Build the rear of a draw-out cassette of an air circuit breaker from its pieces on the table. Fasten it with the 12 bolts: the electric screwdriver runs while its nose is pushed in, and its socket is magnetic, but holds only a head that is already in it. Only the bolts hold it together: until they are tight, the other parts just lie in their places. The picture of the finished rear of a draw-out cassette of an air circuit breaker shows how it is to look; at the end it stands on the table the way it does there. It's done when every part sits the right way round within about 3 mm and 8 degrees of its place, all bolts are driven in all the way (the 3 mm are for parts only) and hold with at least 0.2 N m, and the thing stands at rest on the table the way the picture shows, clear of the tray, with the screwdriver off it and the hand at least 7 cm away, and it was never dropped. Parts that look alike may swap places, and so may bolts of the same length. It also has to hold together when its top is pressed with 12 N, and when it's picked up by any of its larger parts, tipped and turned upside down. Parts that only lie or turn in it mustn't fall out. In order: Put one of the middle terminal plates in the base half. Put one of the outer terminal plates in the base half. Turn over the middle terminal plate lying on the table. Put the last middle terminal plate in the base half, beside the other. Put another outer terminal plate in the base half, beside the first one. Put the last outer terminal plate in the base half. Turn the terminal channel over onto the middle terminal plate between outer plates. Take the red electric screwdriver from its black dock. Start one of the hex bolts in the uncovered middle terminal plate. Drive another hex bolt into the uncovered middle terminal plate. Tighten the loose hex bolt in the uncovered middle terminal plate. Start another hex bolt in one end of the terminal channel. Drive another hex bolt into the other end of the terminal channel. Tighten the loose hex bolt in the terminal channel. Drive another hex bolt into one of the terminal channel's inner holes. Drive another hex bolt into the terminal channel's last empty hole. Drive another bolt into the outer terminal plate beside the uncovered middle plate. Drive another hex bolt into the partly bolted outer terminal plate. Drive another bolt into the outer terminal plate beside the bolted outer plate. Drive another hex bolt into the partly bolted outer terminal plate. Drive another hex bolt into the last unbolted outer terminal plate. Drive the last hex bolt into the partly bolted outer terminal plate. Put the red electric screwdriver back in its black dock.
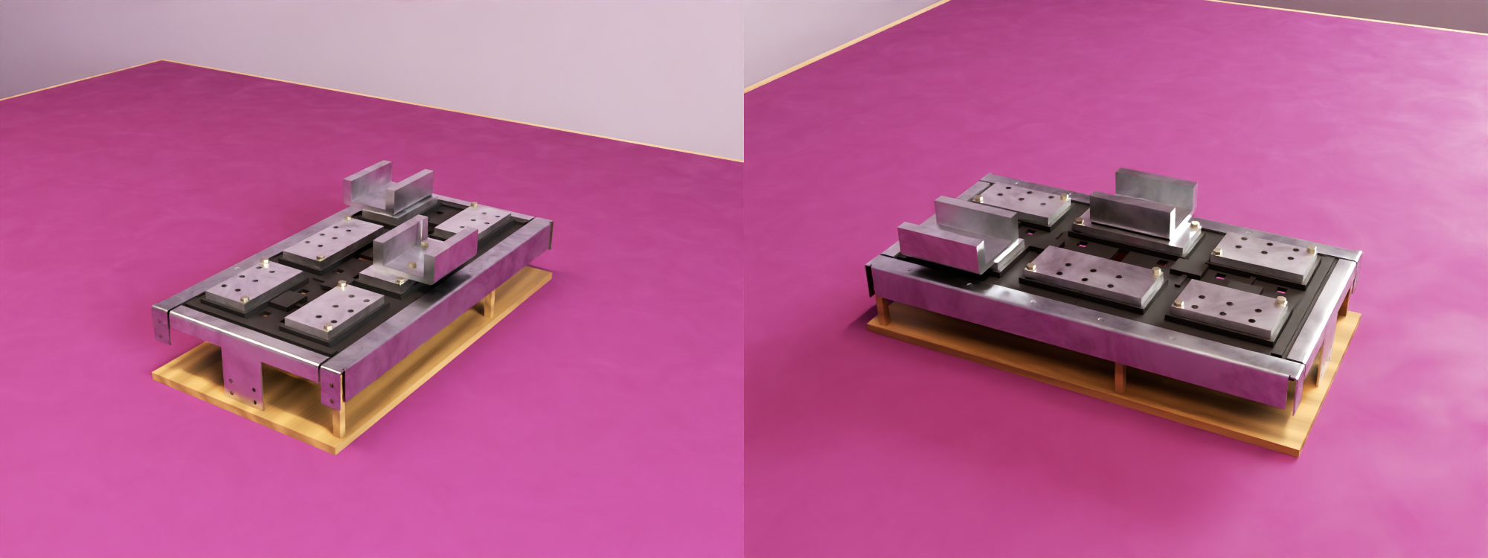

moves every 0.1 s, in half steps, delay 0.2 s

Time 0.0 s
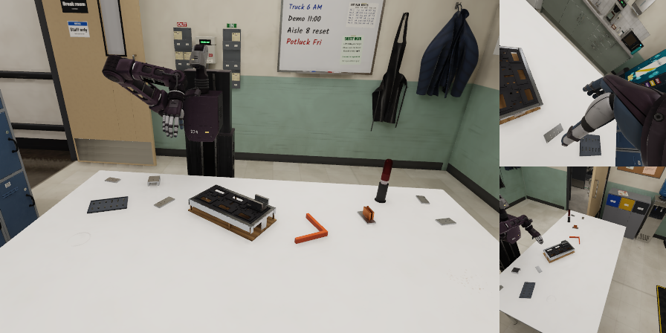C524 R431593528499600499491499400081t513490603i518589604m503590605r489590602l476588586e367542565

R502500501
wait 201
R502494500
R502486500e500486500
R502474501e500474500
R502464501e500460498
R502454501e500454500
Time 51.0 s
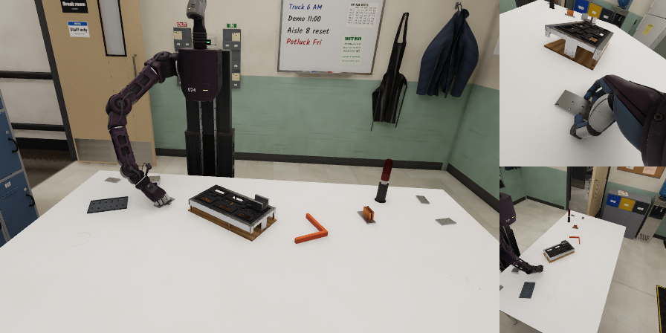C524 R413673525521593531583499444019t513517590i514561590m506537559r492534553l482533548e368578554

Rt501513496i502488496m500500497r500500498l500500498
Rr500500498l500500498
Rt501516495i502485495m500500498r500500498
Rm500500498r500500498l500500498
Rr500501498
Ri503485494m500501498l500501499
Rl500501499
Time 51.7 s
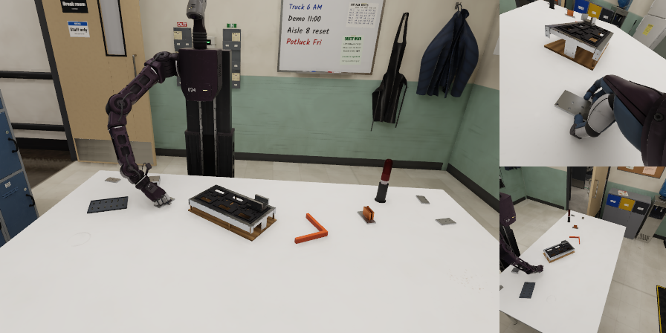C524 R413673525522593531583499444019t513517591i514561591m506537554r492534549l482533544e368578554

Rr499501499
Rl500501499
R503498503
R502496501r500501500
R502490500
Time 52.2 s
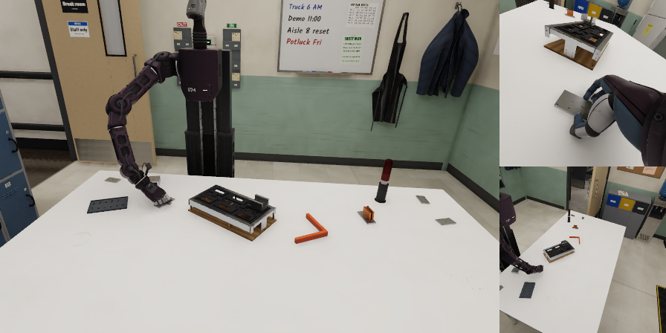C524 R413673525522593531583499444019t514518591i515561591m506538553r491535547l482535543e367578554

R502484500t502516494e486492503
R502480501
R502480501
R502480501
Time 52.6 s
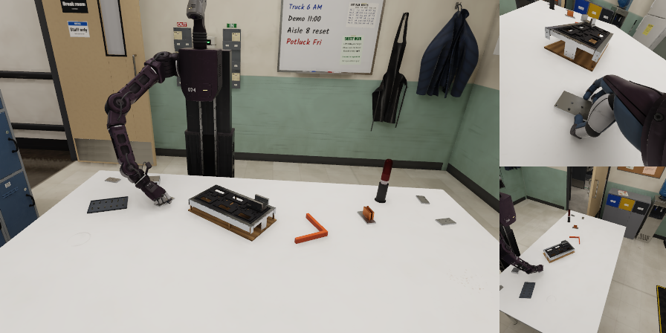C524 R413671525521593531583499444019t513518591i515561591m506538553r492536547l482535542e366577554

R502486501
R502490501
hold
hold
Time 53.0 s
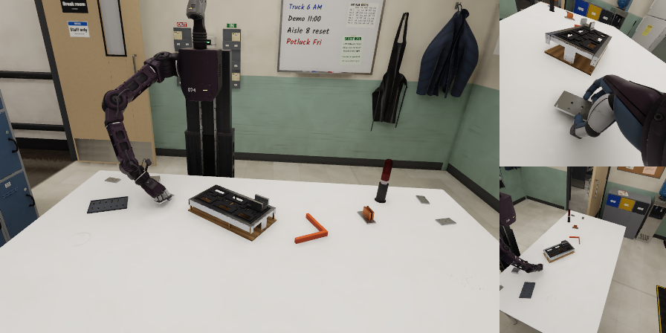C524 R413668525521593531583499444019t513517591i515561591m506538553r492536547l482535542e364574554

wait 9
R500496502
R500490502
R500484502t503516494
R500470500
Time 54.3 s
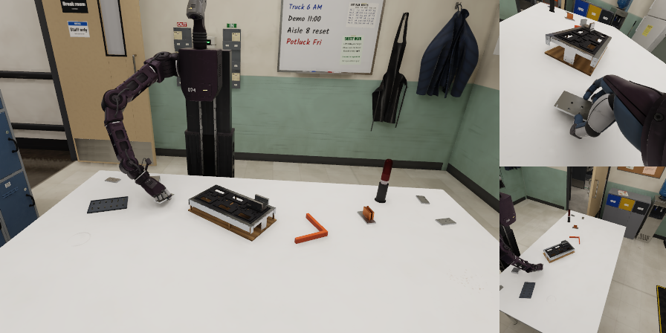C524 R413668525522593531583499444019t513518591i515561591m506538553r492536547l482535542e364574554

R500458500
R500444500
R500440502
R500442502t501517494
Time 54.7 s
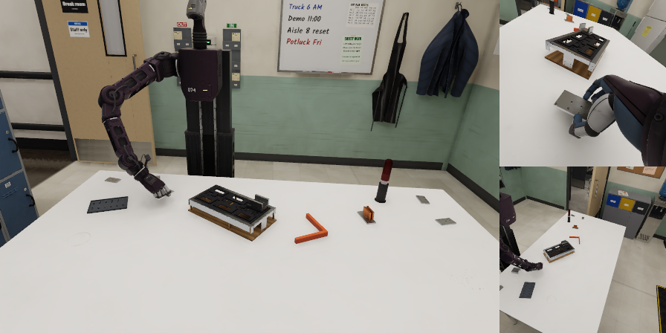C524 R413662525521593530583499444019t515517591i515561591m506538553r492536547l482535542e361569553

R501448504
R500460502
R502472501
R502484501
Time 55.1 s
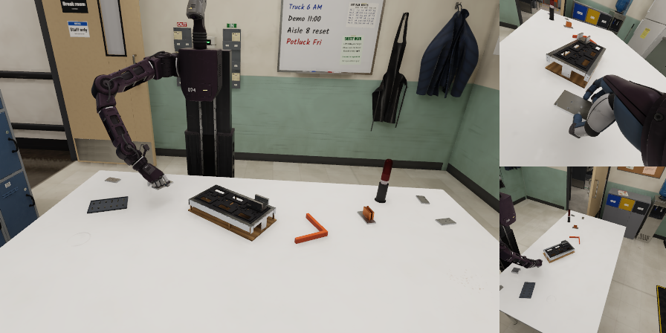C524 R413651525521593530583499444019t515518591i515561591m506538553r492536547l482535542e357559553

hold
hold
hold
hold
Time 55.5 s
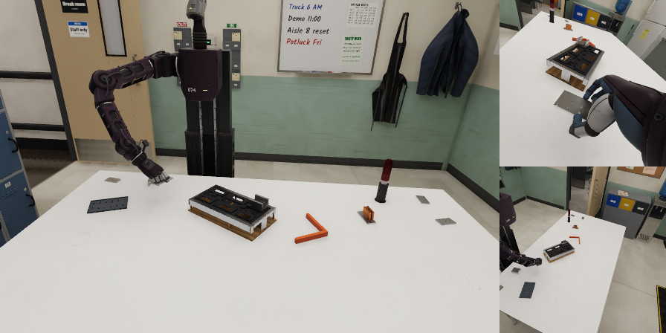C524 R413647525521593531583499444019t515518591i515561591m506538553r492536547l482535542e356555552

hold
B498504500
B494512500
B489523500
B484533500
B479542500
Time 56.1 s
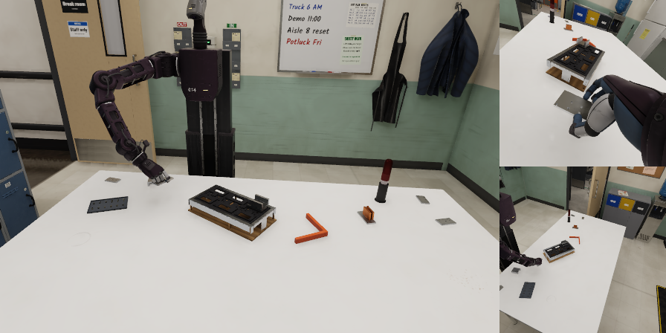C524 R414648525522593531583499444019t515518591i515561591m506538553r492536547l482535542e358555553

B475550500
B472557500
B471559500
B471560500
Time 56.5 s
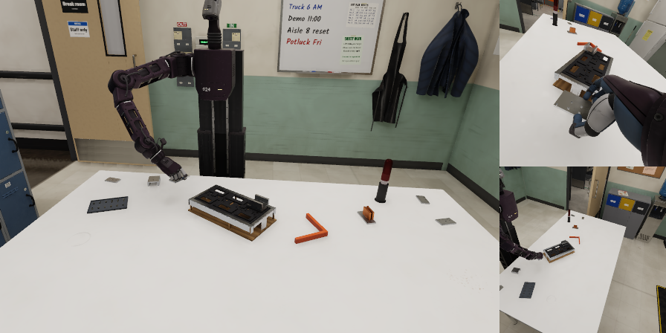C524 R432647533522593531583499444019t515518591i515561591m506538553r492536547l482535542e376555560

Rt500516494 B471559500
B473556500
B475550501
B479544500
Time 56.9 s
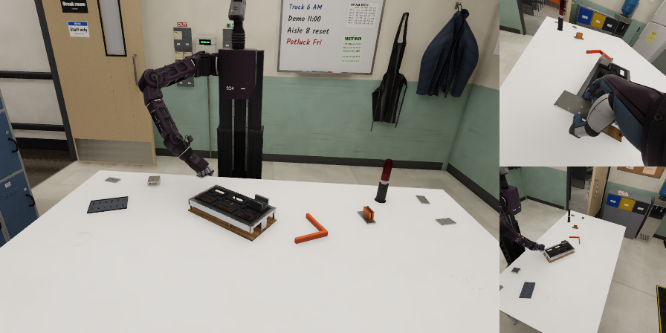C524 R458647543521593531583499444019t515518591i515561591m506538553r492536547l482535542e402555570

B483535500
Rt502516494 B488524500
B493513500
hold
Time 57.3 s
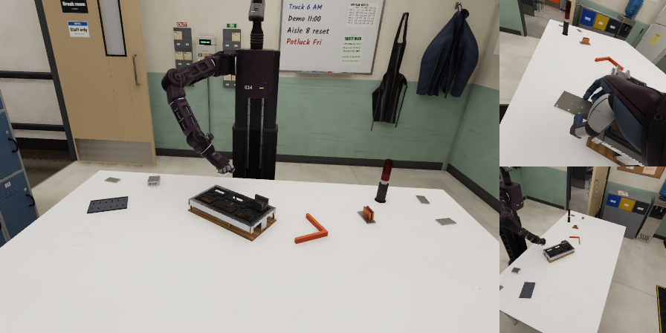C524 R478647551521593531583499444019t514518591i515561591m506538553r492536547l482535542e421555578

hold
hold
hold
hold
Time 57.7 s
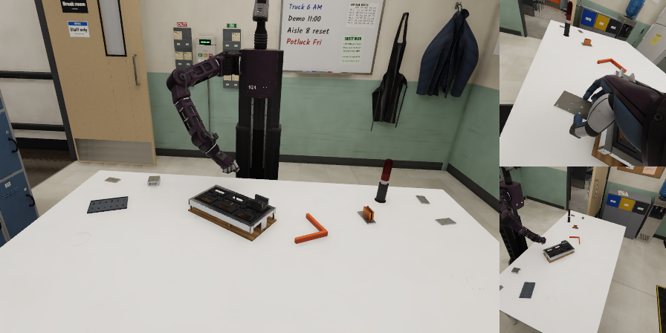C524 R481647552521593531583499444019t514518591i515561591m506538553r492536547l482535542e425555579

hold
hold
hold
hold
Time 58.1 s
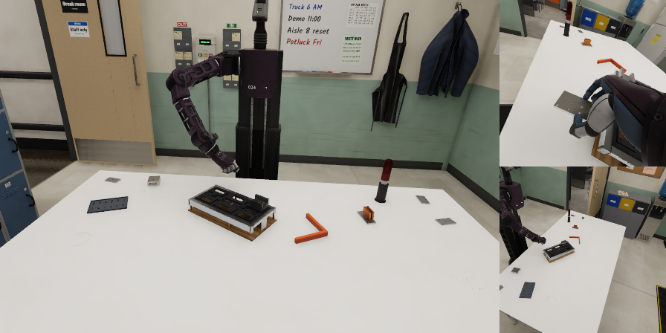C524 R481647552521593531583499444019t514518591i515561591m506538553r492536547l482535542e425555579

hold
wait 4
R502498500500504500500
R503498495500508500500
R506498490500512500500
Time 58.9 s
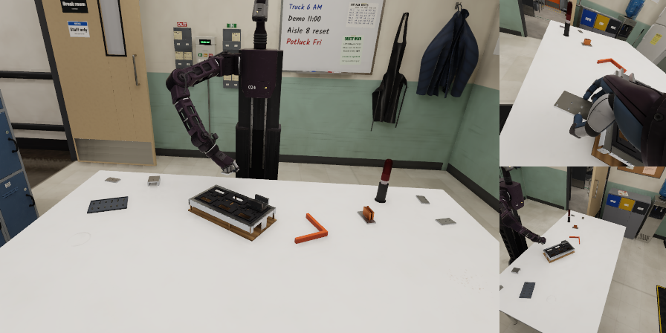C524 R481647552521593531583499444019t514518591i515561591m506538553r492536547l482535542e425555579

R505500486500516500500
R506500482500522500500
R505500478500526500500
R507500476500530498500
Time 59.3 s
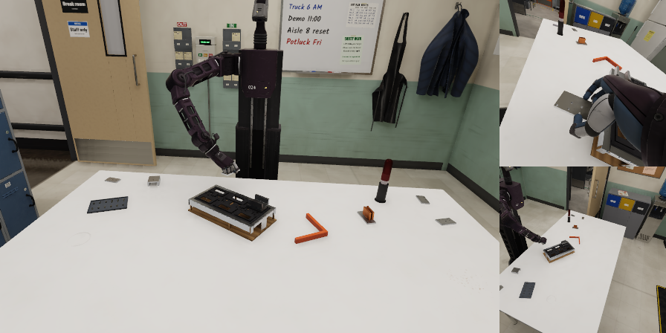C524 R482647550524593529578499438019t514518591i515561591m506538553r492536547l482535542e425556580

R506502472500534498500
R505500470500536500500
R507500470500538500500
R509502469498538500500
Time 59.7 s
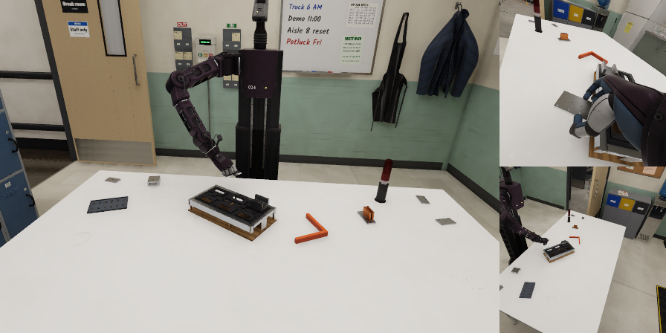C524 R483648544530592524564499423019t514518591i515561591m506538553r492536547l482535542e424558581

R509504469498538499500
R508502471500536498500
R508500471500536500500
R509498469500538500500
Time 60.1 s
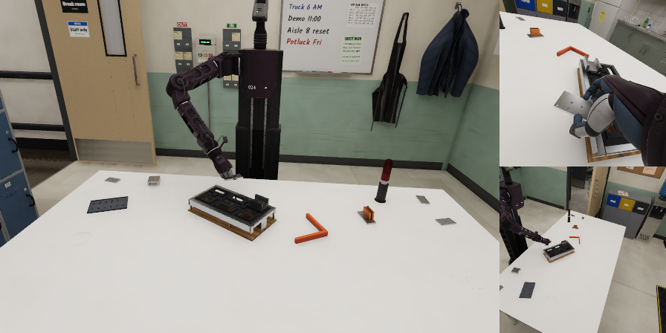C524 R484649537536592515542499409019t514518591i515561591m506538553r492536547l482535542e423562583

R511500469500538500500
R510500471500538498500
R510500471500536498500
R511498469498536500500e518524498
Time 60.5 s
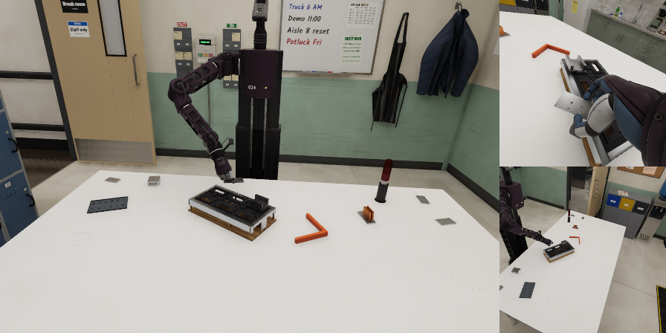C524 R485649531539592506516499401019t514518591i515561591m506538553r492536547l482535542e424566584

R513498466498538500500
R513500466500538500500
R513502468500538498500
R511500469500538498500e530520487
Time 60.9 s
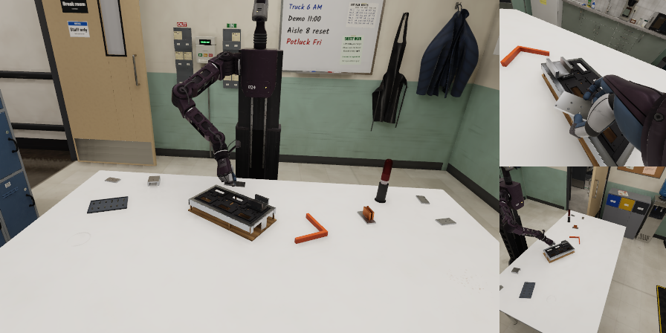C524 R487649524540592495490499400019t514518591i515561591m506538553r492536547l482535542e427572584

R510500471500536500500
R510500471500536500500
R510500471500534500500
R509498475498532500500
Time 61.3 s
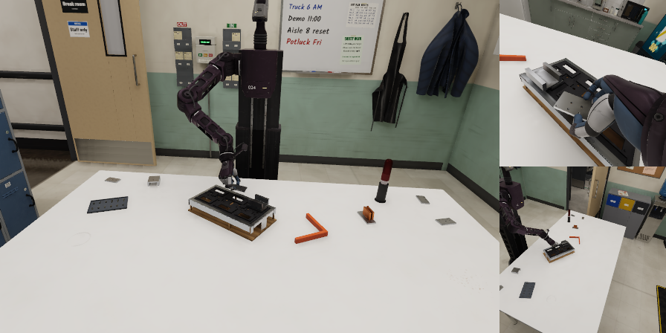C524 R488650517538591486465500406019t514518591i515561591m506538553r492536547l482535542e434576581

R509498479498528500500
R508500484500522500500
R505506488500516500500
R504512493500510500500e521506495
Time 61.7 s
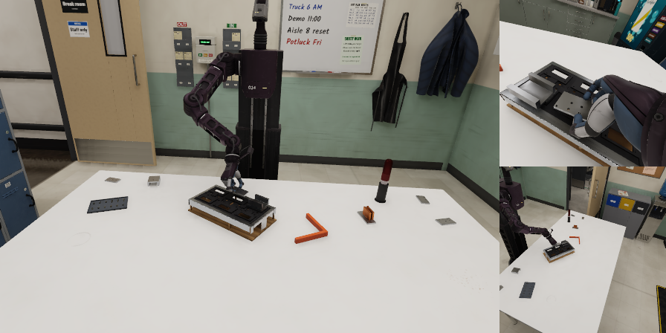C524 R489650511534591477445500417019t514518591i515561591m506538553r492536547l482535542e441580579

R503516497500506500500
R502516500
R501514504
hold
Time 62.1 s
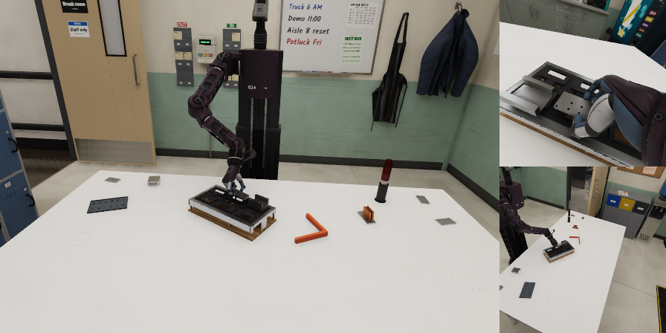C524 R490653509533591475438501422019t514518591i515561591m506538553r492536547l482535542e445581578

hold
hold
hold
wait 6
Rt502515495
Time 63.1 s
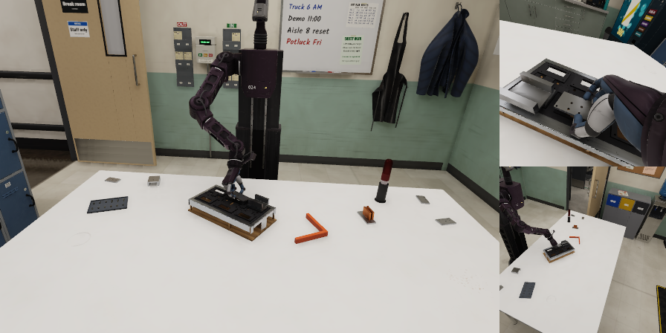C524 R490655510532591475437501422019t514518591i515561591m506538553r492536547l482535542e446582579

R502500501498500500500t502513496i501488495
R502502501498500499500t501512496i501489495
R500502502495498497500t501511496i501490496
R499502502495498495500t500510496i501491496
R499504502494498493500t500510497
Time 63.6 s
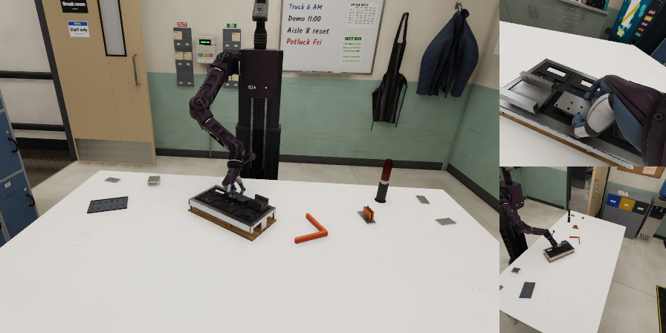C524 R490655509533591474437500422019t515518591i514561591m506538553r492536547l482535542e446583579

R499504502494498493500t500509497i501491497
R500504502i501492497
R500502502497500497500
hold
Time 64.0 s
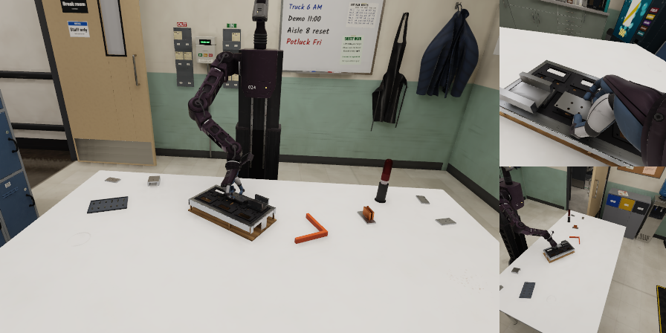C524 R489656509537588471439500421019t515518591i514561591m506538553r492536547l482535542e445584581

Rt500508497
hold
hold
hold
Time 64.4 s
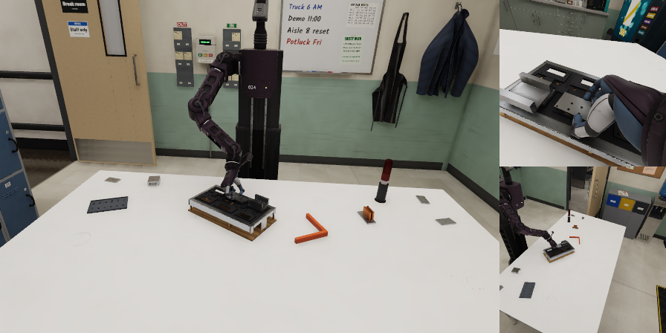C524 R489657509538587470439500421019t514518591i514561591m506538553r492536547l482535542e444585581

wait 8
R502498501498498500500
Rt499508498
R500498500498498499500
R500498500497496497500
R500498502497496497500
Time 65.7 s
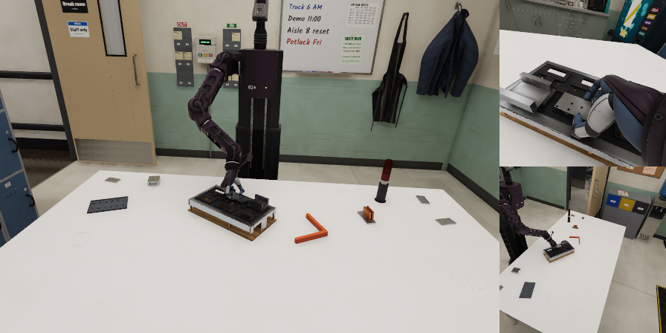C524 R489657509539587470439499421019t514518591i514561591m506538553r492536547l482535542e444585581

R502496501497498497500t501508497
R502496501
hold
hold
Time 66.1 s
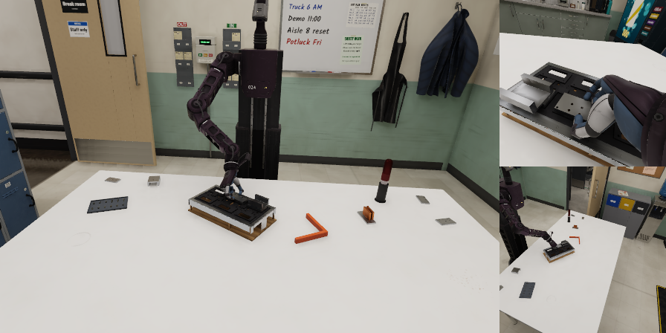C524 R489656509541586469441499419019t513518591i514561591m506538553r492536547l482535542e443585582

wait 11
R503498503
hold
hold
R502498501500500498500
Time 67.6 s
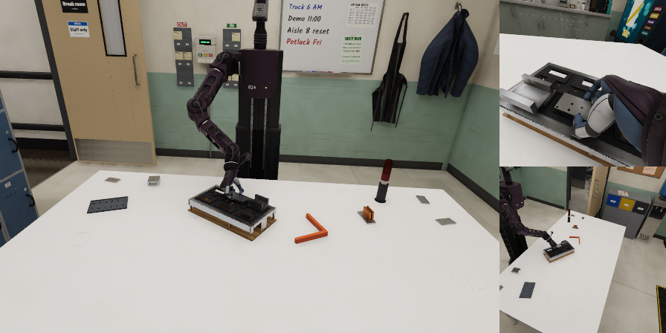C524 R489656509542585469441499419019t513518591i514561591m506538553r492536547l482535542e443586582

R500500502
R500502500
R500502500
R502502501
hold
